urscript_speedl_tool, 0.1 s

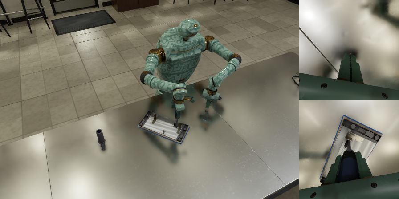R 155 1042 969, 1 100 2, 16 1 -99, 30. L 400 1160 1156, -10 98 -14, -91 -4 41, 2. Base. Camera 1192, -2 68 73, 100 2 0

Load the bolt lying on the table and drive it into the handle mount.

speedl(in_tool([0.000, 0.000, 0.000, 0.00, 0.00, 0.00]), a=5) # right
rq_move(255) # right
speedl(in_tool([0.000, -0.014, -0.040, -0.32, 1.06, 0.80]), a=5) # left
rq_move(255) # left
set_base([0.000, 0.000, 0.00])
